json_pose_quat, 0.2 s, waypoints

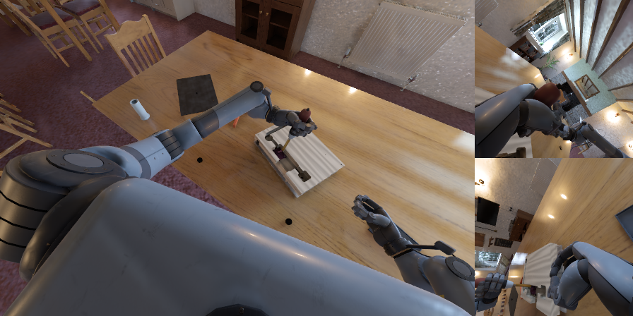R 361 -285 122, 36 93 1, 77 -29 -57, 0, tips 18 39 107, 24 50 109, 6 43 72, -13 41 64. L 478 -85 224, -76 -65 6, -64 76 10, 0, tips 39 -59 104, 24 -36 71, 6 -35 70, -12 -31 64. Base. Head 21 62. Camera 110 23 647, 43 17 -88, 36 -93 0
{"right": {"position": [0.361, -0.285, 0.122], "rotation": [0.559, -0.672, -0.210, -0.439], "gripper": 0.000, "thumb": [0.018, 0.039, 0.107], "index": [0.024, 0.050, 0.109], "middle": [0.006, 0.043, 0.072], "ring": [-0.013, 0.041, 0.064]}, "left": {"position": [0.478, -0.085, 0.224], "rotation": [0.695, 0.270, -0.631, 0.217], "gripper": 0.000, "thumb": [0.039, -0.059, 0.104], "index": [0.024, -0.036, 0.071], "middle": [0.006, -0.035, 0.070], "ring": [-0.012, -0.031, 0.064]}, "base": [0.000, 0.000, 0.000], "head": [0.366, 1.086]}

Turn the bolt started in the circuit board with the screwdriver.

{"right": {"thumb": [0.018, 0.040, 0.107], "index": [0.024, 0.050, 0.108]}, "left": {"position": [0.474, -0.082, 0.233], "rotation": [0.689, 0.261, -0.637, 0.226], "thumb": [0.036, -0.064, 0.102], "index": [0.023, -0.043, 0.056], "middle": [0.008, -0.045, 0.056], "ring": [-0.012, -0.044, 0.054]}}
